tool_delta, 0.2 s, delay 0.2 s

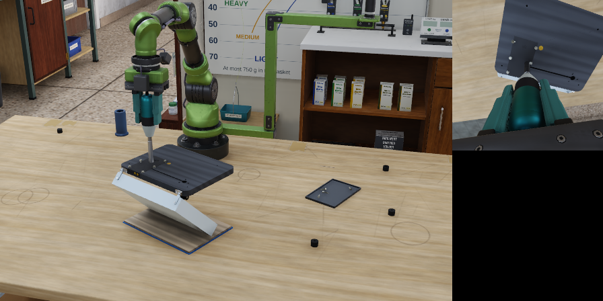R -194 540 1438, -2 100 -6, 97 0 -24, 36. Camera 840, 0 40 92, 100 1 0

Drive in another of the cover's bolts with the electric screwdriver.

R517466498500500500490
